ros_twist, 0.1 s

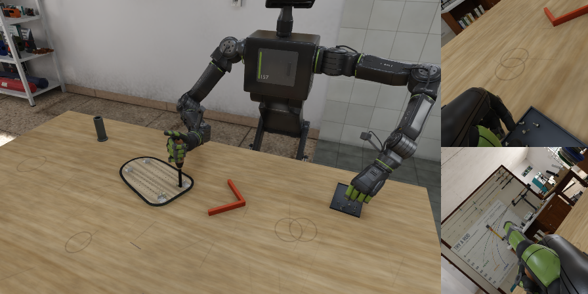R 637 -159 196, 81 59 8, 57 -81 15, 0, tips 66 95 80, 21 34 69, 6 30 61, -11 28 62, -29 44 74. L 459 369 42, -10 -17 -98, -86 51 0, 3, tips 18 -34 106, 18 -60 108, 6 -43 74, -10 -40 66, -21 -39 60. Base. Camera 1330 255 728, -78 -32 -54, -38 93 0

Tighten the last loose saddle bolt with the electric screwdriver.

right_twist: {linear: {x: 0.000, y: 0.000, z: 0.000}, angular: {x: 0.00, y: 0.00, z: 0.00}}
right_gripper: {position: 0.000}
right_thumb: {thumb_x: 0.000, thumb_y: 0.000, thumb_z: 0.000}
right_index: {index_x: 0.000, index_y: 0.000, index_z: 0.000}
right_middle: {middle_x: 0.000, middle_y: 0.000, middle_z: 0.000}
right_ring: {ring_x: 0.000, ring_y: 0.000, ring_z: 0.000}
right_little: {little_x: 0.000, little_y: 0.000, little_z: 0.000}
left_twist: {linear: {x: -0.001, y: 0.023, z: -0.087}, angular: {x: 0.00, y: 0.00, z: 0.00}}
left_gripper: {position: 0.003}
left_thumb: {thumb_x: 0.000, thumb_y: 0.000, thumb_z: 0.000}
left_index: {index_x: 0.000, index_y: 0.000, index_z: 0.000}
left_middle: {middle_x: 0.000, middle_y: 0.000, middle_z: 0.000}
left_ring: {ring_x: 0.000, ring_y: 0.000, ring_z: 0.000}
left_little: {little_x: 0.000, little_y: 0.000, little_z: 0.000}
cmd_vel: {linear: {x: 0.000, y: 0.000}, angular: {z: 0.00}}
